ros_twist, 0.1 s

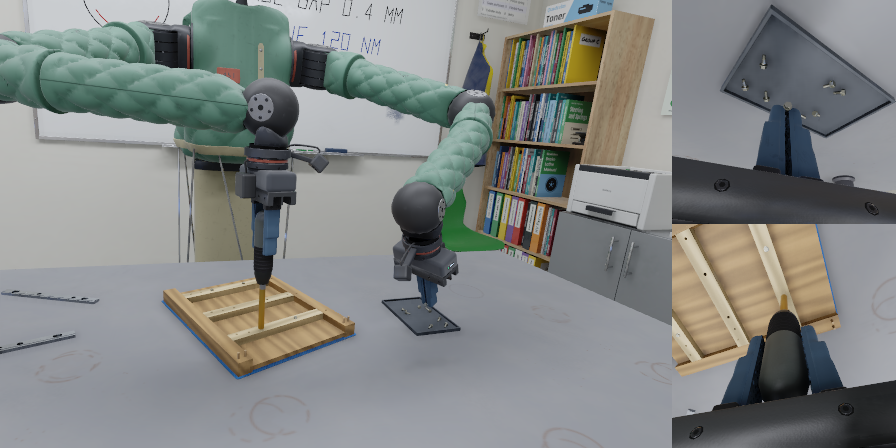R 820 -41 171, 0 -1 -100, 97 26 0, 31. L 812 284 50, -21 36 -91, -91 -41 5, 2. Camera 1452 -152 362, -91 33 -23, 33 94 7

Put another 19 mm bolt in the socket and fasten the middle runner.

right_twist: {linear: {x: 0.000, y: -0.003, z: 0.000}, angular: {x: 0.00, y: 0.00, z: 0.00}}
right_gripper: {position: 0.000}
left_twist: {linear: {x: -0.038, y: -0.109, z: 0.028}, angular: {x: -1.01, y: 0.11, z: -0.31}}
left_gripper: {position: 0.000}
